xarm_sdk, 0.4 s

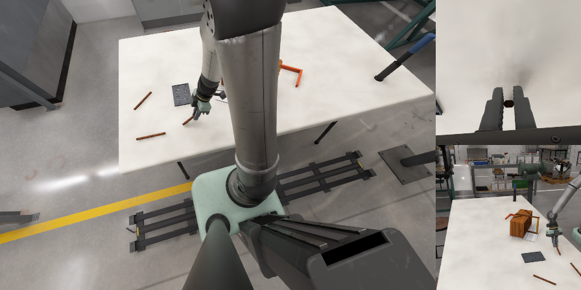R 416 124 42, -3 41 -91, -100 -7 0, 12. Base. Camera -11 133 629, 39 -11 -91, -28 -96 0
arm.set_servo_cartesian([415.9, 123.8, 41.9, 179.8, 24.1, -85.9])
arm.set_gripper_position(90)
base.move(0.0, 0.0, 0.0)

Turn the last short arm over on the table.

arm.set_servo_cartesian([416.5, 118.8, 33.5, 179.7, 13.2, -85.9])
arm.set_gripper_position(81)
base.move(0.0, -0.2, 0.0)
